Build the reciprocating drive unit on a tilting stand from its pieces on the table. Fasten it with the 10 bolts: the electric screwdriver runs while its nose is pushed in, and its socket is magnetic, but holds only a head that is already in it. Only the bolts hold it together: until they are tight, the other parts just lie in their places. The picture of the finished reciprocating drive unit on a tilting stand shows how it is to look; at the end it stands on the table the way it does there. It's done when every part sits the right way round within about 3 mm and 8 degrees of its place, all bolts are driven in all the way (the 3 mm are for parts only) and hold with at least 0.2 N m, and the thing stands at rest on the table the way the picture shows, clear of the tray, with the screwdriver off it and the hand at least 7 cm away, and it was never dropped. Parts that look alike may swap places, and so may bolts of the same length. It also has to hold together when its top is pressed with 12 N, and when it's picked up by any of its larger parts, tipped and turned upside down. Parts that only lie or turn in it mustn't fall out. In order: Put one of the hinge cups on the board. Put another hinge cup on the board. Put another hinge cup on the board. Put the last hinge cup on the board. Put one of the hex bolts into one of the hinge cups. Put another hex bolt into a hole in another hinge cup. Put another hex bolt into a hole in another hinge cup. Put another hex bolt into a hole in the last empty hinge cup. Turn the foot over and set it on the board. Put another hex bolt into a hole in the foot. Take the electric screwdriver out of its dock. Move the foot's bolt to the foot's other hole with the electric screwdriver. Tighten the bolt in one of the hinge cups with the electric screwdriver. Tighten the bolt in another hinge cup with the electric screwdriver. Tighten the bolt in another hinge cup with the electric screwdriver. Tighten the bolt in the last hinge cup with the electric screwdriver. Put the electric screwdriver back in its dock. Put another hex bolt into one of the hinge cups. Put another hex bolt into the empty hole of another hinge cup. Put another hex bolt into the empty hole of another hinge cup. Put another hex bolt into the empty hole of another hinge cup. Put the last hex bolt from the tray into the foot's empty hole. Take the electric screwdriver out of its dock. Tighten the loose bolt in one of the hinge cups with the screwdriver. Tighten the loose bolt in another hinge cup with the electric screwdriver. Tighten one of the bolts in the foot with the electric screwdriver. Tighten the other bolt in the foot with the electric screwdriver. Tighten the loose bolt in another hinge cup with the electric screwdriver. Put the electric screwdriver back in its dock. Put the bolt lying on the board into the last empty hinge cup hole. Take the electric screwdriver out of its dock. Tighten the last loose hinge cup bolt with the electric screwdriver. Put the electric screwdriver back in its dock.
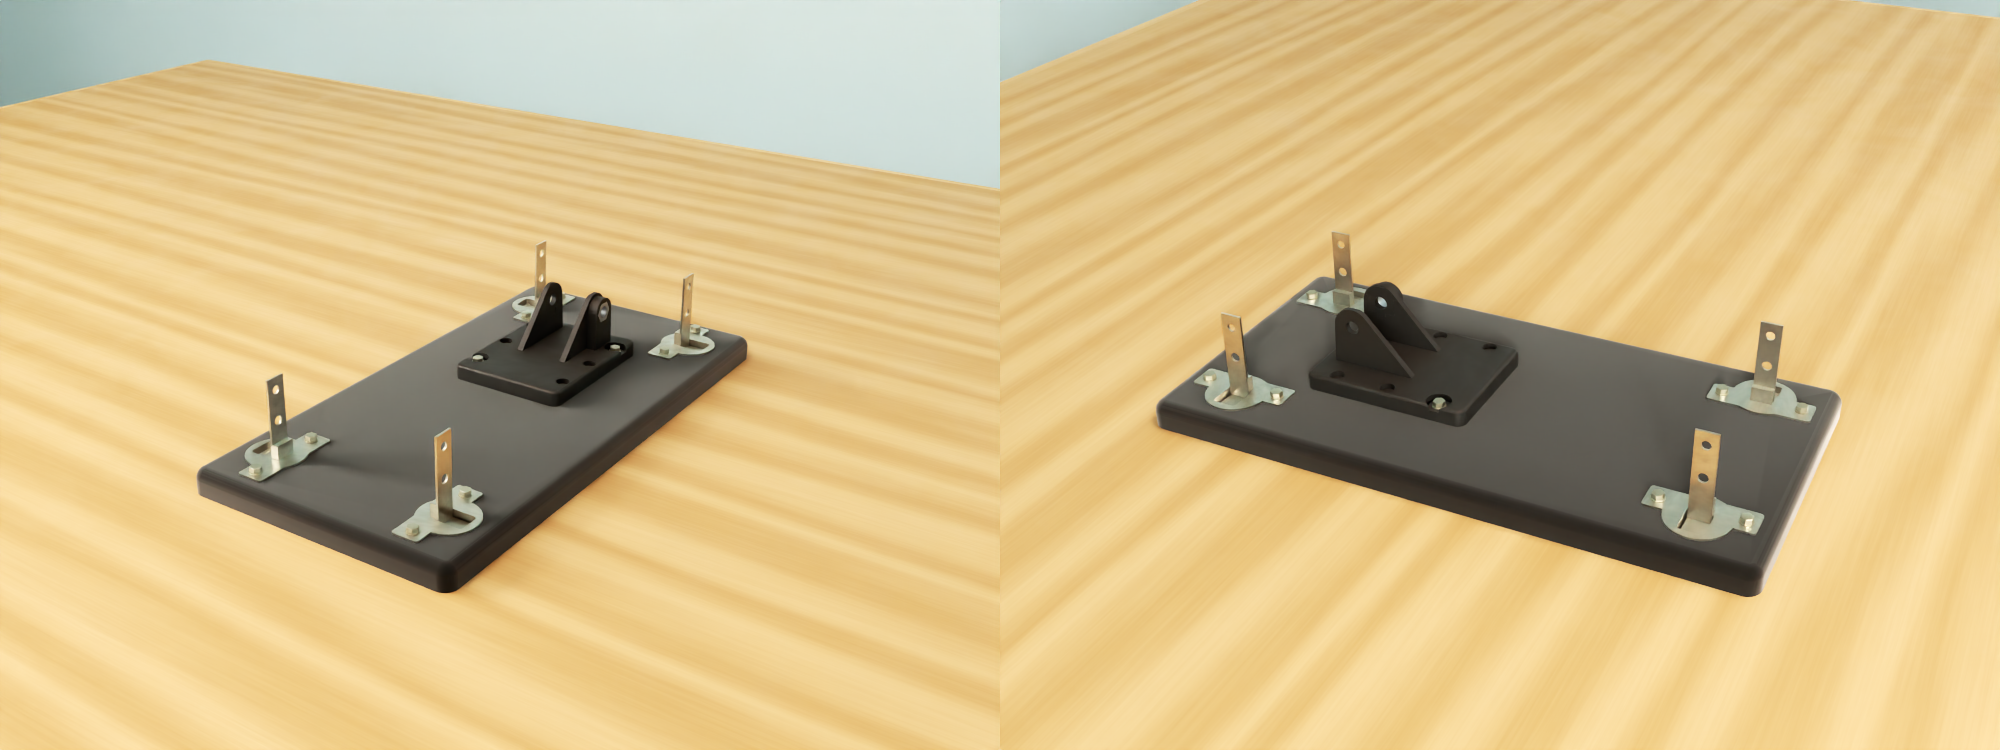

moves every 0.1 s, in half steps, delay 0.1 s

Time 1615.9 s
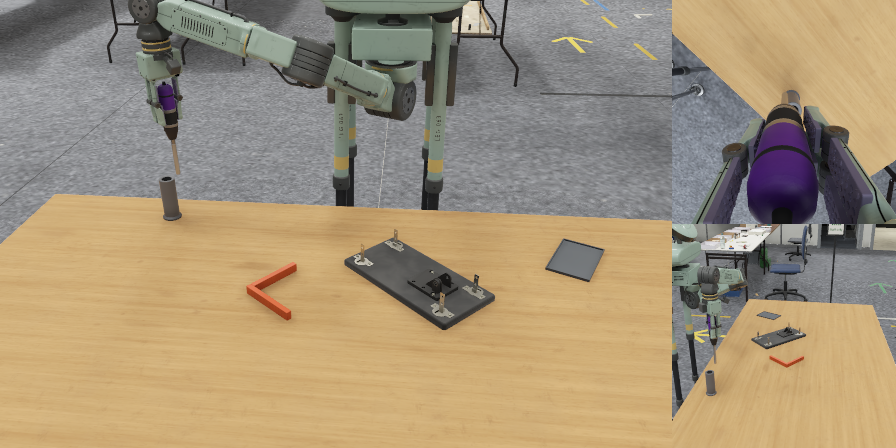C531 R399627598502600500423502437036e481592584

R476508515
R491506504
R498500500500500502500
hold
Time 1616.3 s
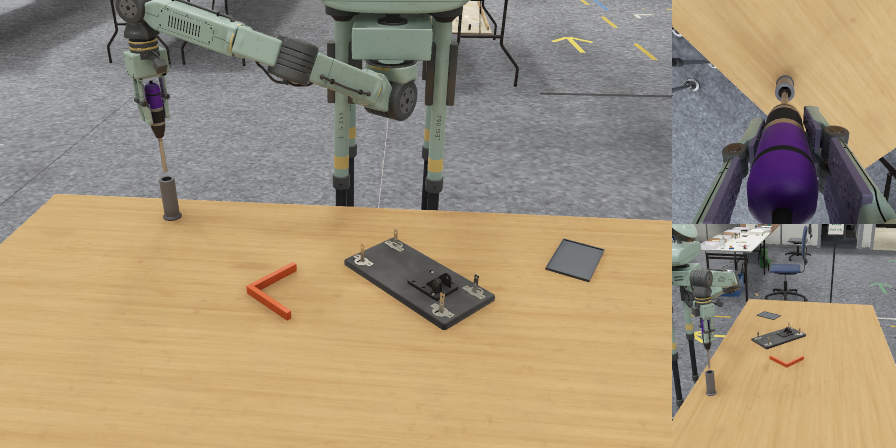C531 R394628601501600500422501437036e479593586

hold
hold
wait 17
R500500502
R500504502
